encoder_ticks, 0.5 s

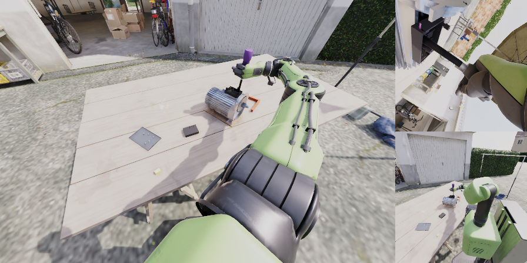R joints -8 86 31 86 -8, 418 -693 263, 98 -16 -6, 16 99 -5, 0, tips 11 58 120, 19 46 119, 5 45 75, -9 36 66. Torso joints 578. Base. Head -48 50. Camera 101 -56 569, 43 -48 -76, -74 -67 0
1960,3021,2401,3030,1960,0,11,58,120,19,46,119,5,45,75,-9,36,66,578,0,0,2048,1502,2616

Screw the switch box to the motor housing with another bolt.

1967,3019,2397,3039,1957,0,20,82,105,20,34,112,6,45,72,-9,38,62,578,0,0,2048,1503,2616
